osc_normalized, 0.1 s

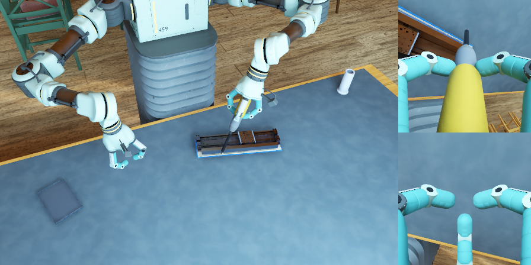R 495 -292 117, 6 17 -98, -36 -92 -18, 24, tips 0 -20 133, 17 10 132, -17 10 132. L 518 74 199, 9 -36 -93, 75 -59 30, 24, tips 0 21 132, 17 -10 132, -17 -10 131. Base. Camera 1218 -331 986, -63 24 -73, 36 93 0

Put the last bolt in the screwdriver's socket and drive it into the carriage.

[-0.018, -0.051, 0.031, -0.058, 0.036, -0.170, 0.52, 0.000, -0.009, 0.000, 0.006, 0.004, 0.000, 0.000, 0.000, 0.000, -0.021, 0.068, 0.014, 0.094, -0.080, -0.131, 0.87, 0.000, 0.000, 0.000, 0.000, 0.000, 0.000, 0.000, 0.000, 0.000, 0.000, 0.000, 0.000]
